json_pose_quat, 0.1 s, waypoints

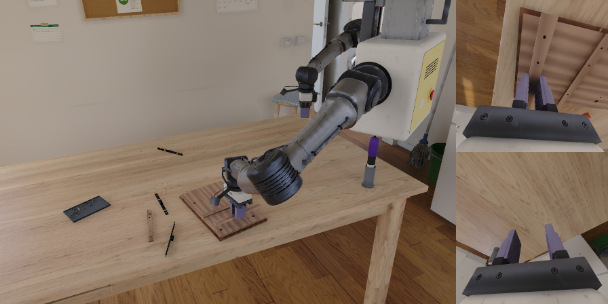R 419 -201 211, 0 0 -100, 50 -87 0, 46. L 330 416 57, 1 -1 -100, 95 -32 1, 15. Base. Camera -298 1193 763, 59 -69 -43, -77 -63 -4
{"right": {"position": [0.419, -0.201, 0.211], "rotation": [0.000, 0.966, 0.257, 0.001], "gripper": 0.046}, "left": {"position": [0.330, 0.416, 0.057], "rotation": [0.005, 0.813, 0.582, 0.001], "gripper": 0.015}, "base": [0.000, 0.000, 0.000]}

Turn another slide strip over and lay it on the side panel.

{"right": {"position": [0.420, -0.201, 0.210], "rotation": [-0.001, 0.966, 0.258, 0.002]}, "left": {"position": [0.329, 0.415, 0.050], "gripper": 0.000}}
